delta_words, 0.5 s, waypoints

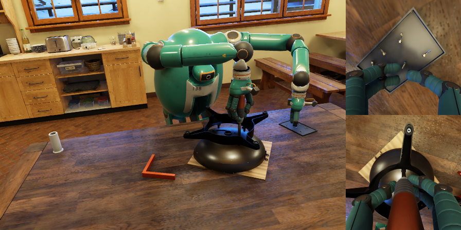R 221 401 844, 1 100 0, -88 1 -47, 18, tips 0 -19 146, 12 16 146, -12 17 146. L 557 592 1101, 0 100 0, -37 0 -93, 9, tips 0 14 129, 12 -13 130, -12 -12 130. Base. Camera 614, -3 41 91, 100 8 0

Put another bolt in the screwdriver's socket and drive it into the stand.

R down 6 near 1 tipaway 0 close 15t500518492i500489496m500485494 L down 13 near 1 cw 1 open 1t500500500i500500500m500499500 B500500500
